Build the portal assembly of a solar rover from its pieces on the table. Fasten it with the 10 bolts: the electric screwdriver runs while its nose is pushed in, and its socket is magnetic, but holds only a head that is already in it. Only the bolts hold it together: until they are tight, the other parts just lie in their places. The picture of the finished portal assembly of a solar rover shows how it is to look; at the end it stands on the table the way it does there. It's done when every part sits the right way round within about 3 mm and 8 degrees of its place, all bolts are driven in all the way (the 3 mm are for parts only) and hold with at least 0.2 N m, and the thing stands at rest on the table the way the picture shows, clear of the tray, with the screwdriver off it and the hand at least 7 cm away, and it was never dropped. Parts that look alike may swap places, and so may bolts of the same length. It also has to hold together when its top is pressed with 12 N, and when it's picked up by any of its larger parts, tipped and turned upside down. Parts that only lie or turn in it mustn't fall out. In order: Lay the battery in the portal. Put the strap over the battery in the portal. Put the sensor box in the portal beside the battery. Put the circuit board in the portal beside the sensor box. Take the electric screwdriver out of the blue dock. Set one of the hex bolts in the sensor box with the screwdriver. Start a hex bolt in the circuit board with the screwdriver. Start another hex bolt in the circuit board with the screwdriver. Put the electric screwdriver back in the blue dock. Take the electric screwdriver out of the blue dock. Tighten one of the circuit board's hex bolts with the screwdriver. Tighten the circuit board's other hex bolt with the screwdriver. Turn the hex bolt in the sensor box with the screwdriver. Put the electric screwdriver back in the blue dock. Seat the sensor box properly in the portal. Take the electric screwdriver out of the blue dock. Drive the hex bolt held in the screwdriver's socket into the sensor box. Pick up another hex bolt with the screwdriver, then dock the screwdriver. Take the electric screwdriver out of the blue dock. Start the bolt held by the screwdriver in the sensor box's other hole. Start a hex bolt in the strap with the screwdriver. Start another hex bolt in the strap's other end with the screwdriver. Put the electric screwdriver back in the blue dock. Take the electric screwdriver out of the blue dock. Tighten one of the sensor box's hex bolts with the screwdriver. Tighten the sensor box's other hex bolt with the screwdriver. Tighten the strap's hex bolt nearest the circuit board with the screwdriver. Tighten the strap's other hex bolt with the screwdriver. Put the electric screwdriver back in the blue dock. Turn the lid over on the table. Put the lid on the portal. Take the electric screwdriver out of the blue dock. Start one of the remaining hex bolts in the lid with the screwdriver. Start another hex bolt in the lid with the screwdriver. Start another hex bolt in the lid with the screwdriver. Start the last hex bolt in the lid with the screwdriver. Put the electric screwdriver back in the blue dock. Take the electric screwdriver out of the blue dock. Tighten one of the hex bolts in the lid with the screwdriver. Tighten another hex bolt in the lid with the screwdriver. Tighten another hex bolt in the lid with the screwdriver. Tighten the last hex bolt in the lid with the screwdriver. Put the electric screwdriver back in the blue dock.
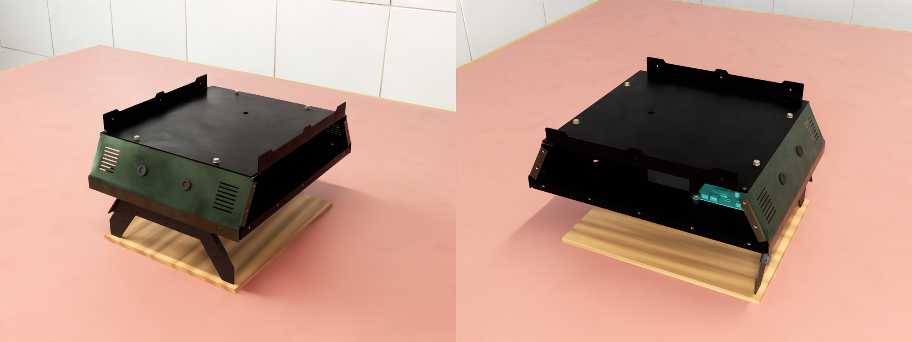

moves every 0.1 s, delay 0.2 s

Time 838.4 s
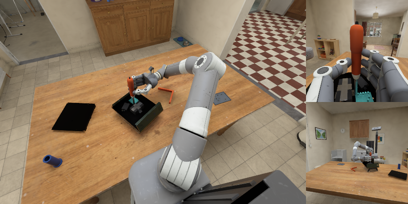C553 R472642382424497435435504576023t500474675i530519678m500520678r470521678e559584356

hold
hold
hold
hold
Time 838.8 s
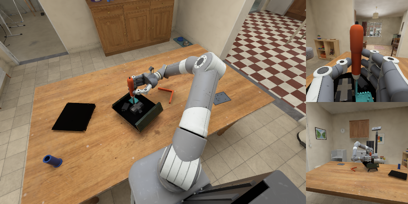C553 R472642382424497435435504576023t500474675i530519678m500520678r470521678e559584356

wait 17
R500502500
hold
hold
R500502499
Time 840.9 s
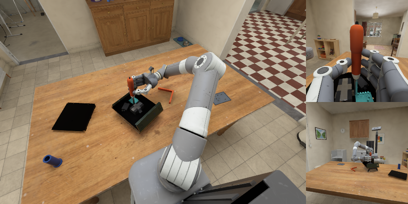C553 R472642382424497435435504576023t500474675i530519678m500520678r470521678e559584356

hold
hold
Ri500488495
hold
hold
hold
Ri500488496
hold
hold
hold
R500502500500500500500
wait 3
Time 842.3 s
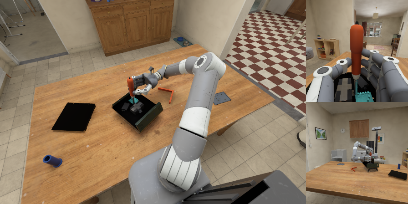C553 R472642382424496435435504576023t500474675i530520678m500520678r470521678e559584356

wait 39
R501502500
hold
hold
hold
Rm500486494
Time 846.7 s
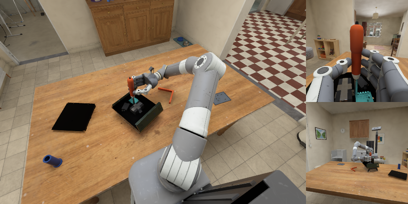C553 R472642382424496436435504576023t500474675i530520678m500520678r470521678e559584356

hold
hold
hold
hold
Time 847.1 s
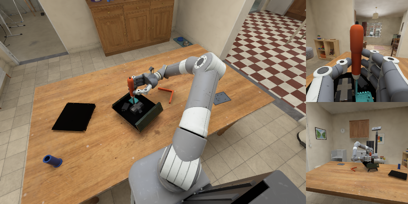C553 R472642382424496436435504576023t500474675i530520678m500520678r470521678e559584356

hold
hold
hold
Rm500486495
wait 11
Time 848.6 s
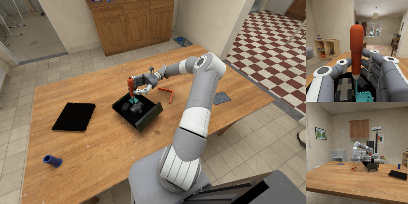C553 R472642382424496436435504576023t500474675i530520678m500520678r470521678e559584356

hold
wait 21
R500502499
hold
hold
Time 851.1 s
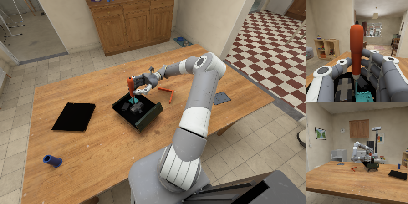C553 R472642382424496436435504576023t500474675i530520678m500520678r470521678e559584356

R500502500
hold
hold
hold
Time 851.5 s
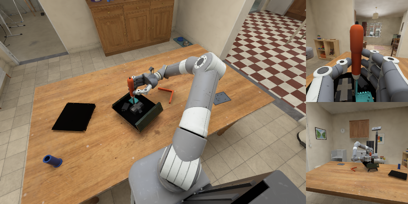C553 R472642382424496436435504576023t500474675i530520678m500520678r470521678e559584356

hold
hold
hold
hold
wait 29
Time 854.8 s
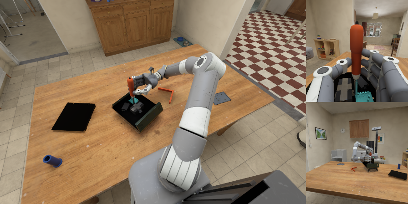C553 R472642382424496436435504576023t500474675i530520678m500520678r470521678e559584356

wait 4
R500499500
R500495500
R500492500
R500489500
R500489499
R499489499m500487495
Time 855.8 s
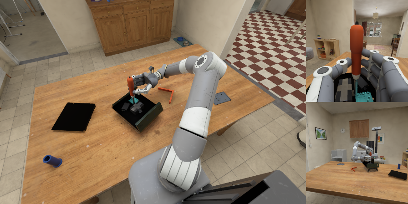C553 R472640382424497435435504576023t500474675i530520678m500520678r470521678e559583355

hold
hold
hold
R500499500
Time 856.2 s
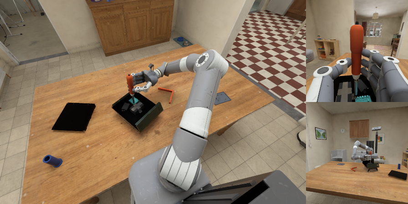C553 R472636382424497436435504576023t500474675i530520678m500520678r470521678e559580354

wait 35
Rm500487496
hold
Rr500487495
hold
hold
hold
hold
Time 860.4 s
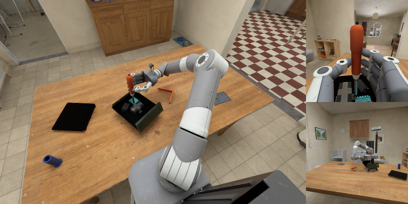C553 R472636382424497435435504576023t500474675i530520678m500520678r470521678e559580354

hold
hold
hold
hold
hold
hold
hold
hold
hold
hold
hold
hold
hold
hold
hold
hold
hold
hold
hold
hold
hold
hold
hold
hold
hold
hold
hold
hold
hold
Rr500488496
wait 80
R500497500
R501489500
R500479500
R499471499
R493468496500499500500e493479491
R479472492499498501500
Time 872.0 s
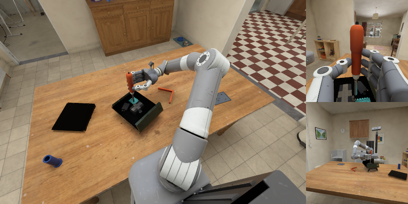C553 R472632382424497436435504576023t500474675i530520678m500520678r470521678e559577353

R464479488498497501500
R456484485498496501500
R455486483498496501500
R455489481498496501500
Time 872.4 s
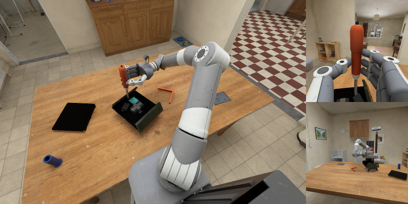C553 R463620379426496433433505574023t500474675i530520678m500520678r470521678e553570351

R455492480498497500500
R455495479498497500500
R456497477499497500500
R455499475499497500500e469495500
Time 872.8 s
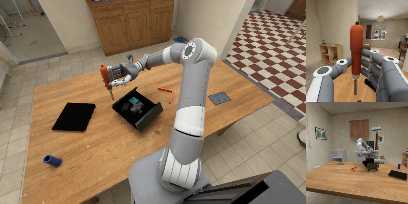C553 R443615370430493429428506570023t500474675i530520678m500520678r470521678e541567352

R455500472499498500500
R456502470499498499500
R459502469500498499500
R461504468500498500500
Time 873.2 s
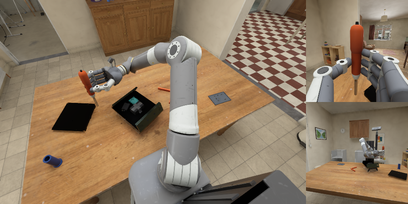C553 R423615359434491425425507565023t500474675i530520678m500520678r470521678e528566353

R463505465500498500500
R464504464501499499500
R466503463501499499500
R468504463501499499500
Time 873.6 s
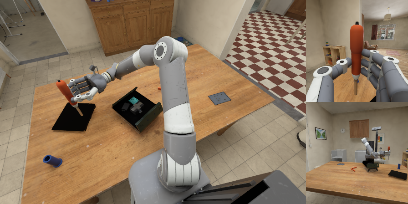C553 R405616344438491422422508562023t500474675i530520678m500520678r470521678e516566353

R469505463501499500500
R470506461502499500500
R471507459502499500500
R472508458502499500500
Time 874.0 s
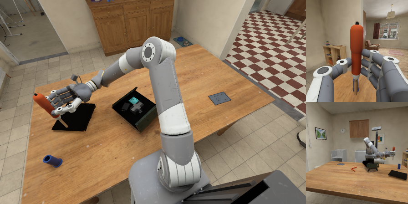C553 R390618328440493420420508560023t500474675i530520678m500520678r470521678e505565350

R473511459502499500500
R476514459502499500500e475502492
R479516461502500500500
R483517468502500500500
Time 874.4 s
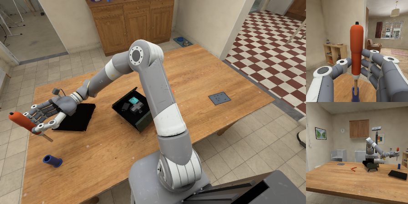C553 R377622309442495419418506558023t500474675i530520678m500520678r470521678e495566348

R488517479
R494515491
R499512499501500500500
R501506502
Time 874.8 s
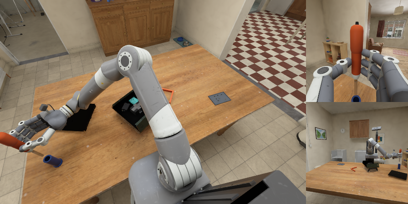C553 R369630295443496418418505557023t500474675i530520678m500520678r470521678e485570346

hold
Rm500486495
hold
hold
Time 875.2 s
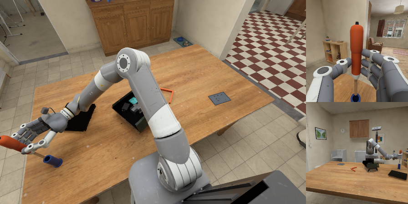C553 R369633295443497418418504557023t500474675i530520678m500520678r470521678e484572347

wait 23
R500505499
R500512499499500501500
R500520500
R500525501
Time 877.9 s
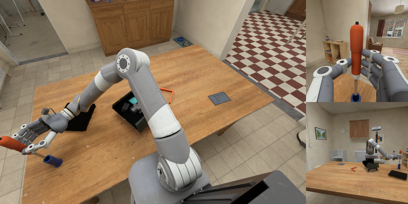C553 R369635295443497418418504557023t500474675i530520678m500520678r470521678e484573347

R500528499
R500528498
R501527498
R501526499
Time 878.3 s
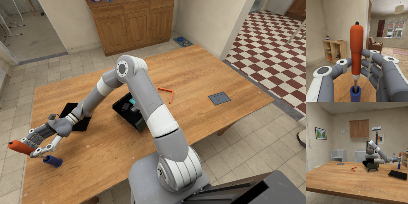C553 R369647294443496418418504557023t500474675i530520678m500520678r470521678e481581350

R500522500
R500516500
R500511500
R500509500t500519493i500489497m500488496r500490497
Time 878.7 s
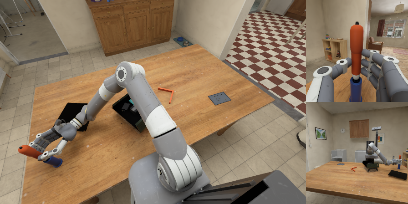C553 R369658294443496418418504557023t500474675i530520678m500520678r470521678e479590353

R500505501t500508498i500496499m500495499r500496499
Rt500499500i500500499m500501500r500501500
R500500499t500498500i500502500m500502500r500502500
Rt500497500i500503500m500503500r500503500
